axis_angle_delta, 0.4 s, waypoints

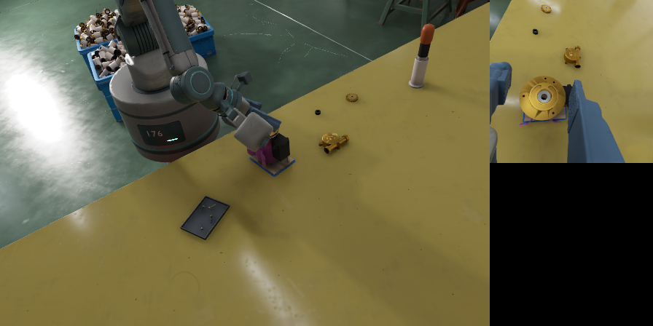R 376 381 144, -21 68 -70, 90 41 13, 80. Base. Camera 1142 394 781, -70 -10 -71, -1 99 -13

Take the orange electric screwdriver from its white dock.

position: -7.6 13.4 0.0; rotation: 0.46 0.60 0.65 10.6; gripper: 5.6
base: 0.0 0.0 0.0
